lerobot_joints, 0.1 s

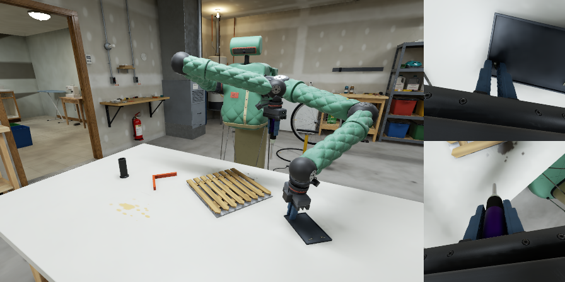R joints 105 -5 -101 100 -77 75 -44, 536 330 269, -1 1 -100, -56 -83 0, 30. L joints 71 59 -88 86 -92 78 154, 795 484 18, -10 -8 -99, 79 60 -13, 11. Torso joints 675. Base. Camera 1536 539 539, -83 -46 -31, -48 88 0
{"right_j1.pos": 105.4, "right_j2.pos": -4.7, "right_j3.pos": -101.0, "right_j4.pos": 100.0, "right_j5.pos": -76.5, "right_j6.pos": 74.6, "right_j7.pos": -44.4, "right_grip.pos": 27, "left_j1.pos": 71.5, "left_j2.pos": 59.2, "left_j3.pos": -88.2, "left_j4.pos": 86.1, "left_j5.pos": -92.3, "left_j6.pos": 77.7, "left_j7.pos": 154.0, "left_grip.pos": 10, "t1.pos": 675.3, "forward.pos": 0.0, "left.pos": 0.0, "turn_left.pos": 0.0}

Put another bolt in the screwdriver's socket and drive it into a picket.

{"right_j1.pos": 105.4, "right_j2.pos": -4.7, "right_j3.pos": -101.0, "right_j4.pos": 100.0, "right_j5.pos": -76.5, "right_j6.pos": 74.6, "right_j7.pos": -44.4, "right_grip.pos": 18, "left_j1.pos": 71.5, "left_j2.pos": 59.2, "left_j3.pos": -88.3, "left_j4.pos": 86.1, "left_j5.pos": -92.3, "left_j6.pos": 77.7, "left_j7.pos": 154.0, "left_grip.pos": 10, "t1.pos": 675.4, "forward.pos": 0.0, "left.pos": 0.0, "turn_left.pos": 0.0}
